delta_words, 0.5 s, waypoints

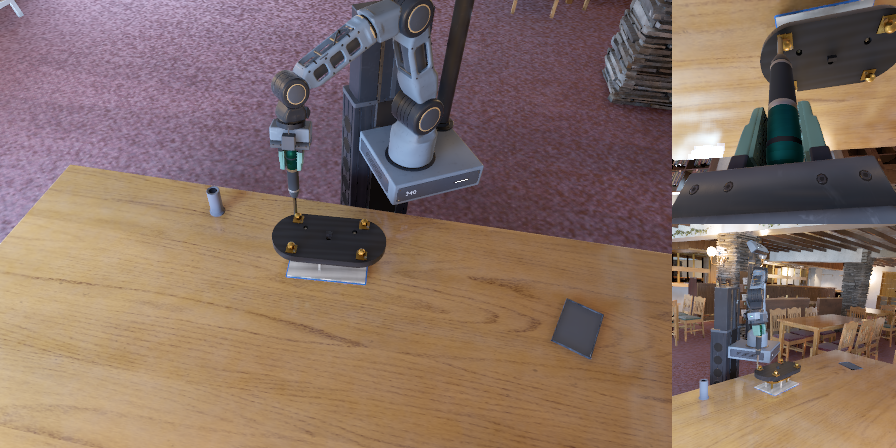R -101 788 941, -2 98 -20, 100 0 -9, 30. Base. Camera 1088, 1 73 68, 100 -1 0

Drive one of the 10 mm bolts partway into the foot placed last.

R left 1 close 30
